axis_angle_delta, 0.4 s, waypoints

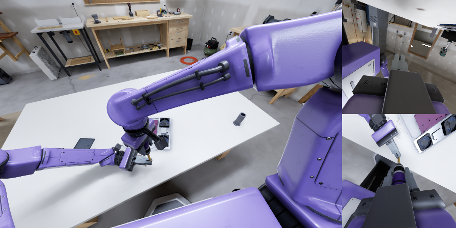R 325 33 261, 0 0 -100, 77 -64 0, 32. L 328 41 103, -33 -94 0, 94 -33 0, 3. Base. Camera 126 -17 654, 64 -15 -75, -22 -97 0

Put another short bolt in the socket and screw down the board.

right position: 0.0 0.0 0.1; gripper: 0.0
left position: 0.0 0.0 1.0; gripper: 0.6
